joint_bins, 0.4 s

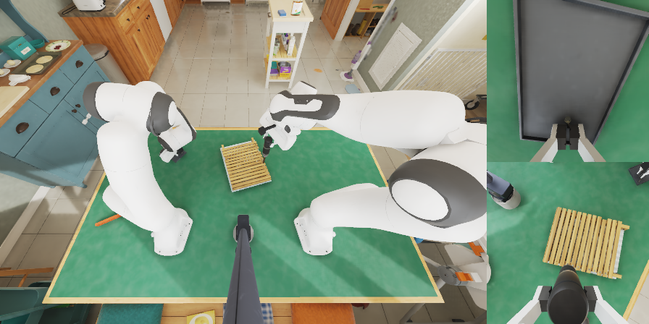R joints 16 -20 10 150 37 58 -117, 382 -122 1035, -23 41 -88, 87 50 1, 36. L joints 26 27 -25 145 47 15 -159, 480 422 779, 0 0 -100, 90 -44 0, 4. Head 0 60. Camera -93 0 1656, 50 0 -87, 0 -100 0

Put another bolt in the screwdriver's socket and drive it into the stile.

128 128 128 128 128 128 128 84 125 129 127 125 126 130 126 22 128 128
